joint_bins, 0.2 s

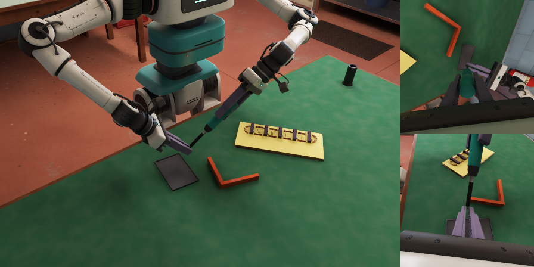R joints 76 83 -118 112 -51 26 -83, 362 -253 71, 24 66 -72, 94 -34 0, 8. L joints 67 15 -77 86 -80 62 -109, 401 -141 184, -24 -67 -71, 26 -74 61, 35. Torso joints 401. Base. Camera 1063 -785 854, -59 50 -63, 63 77 1

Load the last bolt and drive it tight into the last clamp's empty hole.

128 128 128 128 128 128 128 18 134 135 129 131 130 136 129 48 128 128 128 128
